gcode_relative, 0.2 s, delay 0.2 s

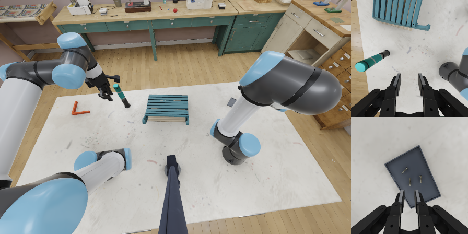R 422 -589 62, 4 3 -100, 39 -92 -1, 21. L 379 301 330, 0 0 -100, -100 -10 0, 36. Camera -94 -8 847, 49 -6 -87, -11 -99 0

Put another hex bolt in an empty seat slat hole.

T1 G91 G1 X0.0 Y-0.1 Z-0.5
